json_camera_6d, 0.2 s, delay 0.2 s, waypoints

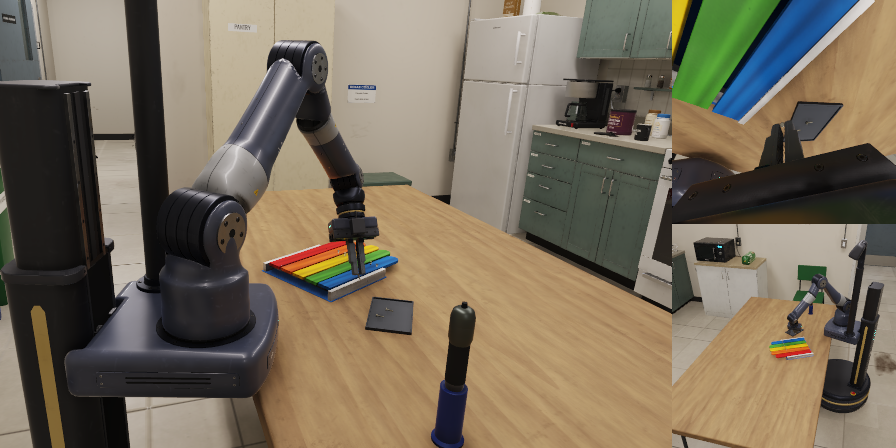R 52 106 1173, 12 97 -20, 96 -6 28, 6. Base. Camera 522, 4 -95 -30
{"arm": {"position": [0.052, 0.106, 1.173], "rotation": [-0.262, 0.228, 0.938, 0.958, -0.057, 0.282], "gripper": 0.006}, "base": [0.000, 0.000, 0.000]}

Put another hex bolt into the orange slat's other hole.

{"arm": {"position": [0.018, 0.070, 1.260], "rotation": [0.337, -0.145, 0.930, 0.936, 0.155, -0.315], "gripper": 0.000}, "base": [-0.001, 0.000, 0.000]}
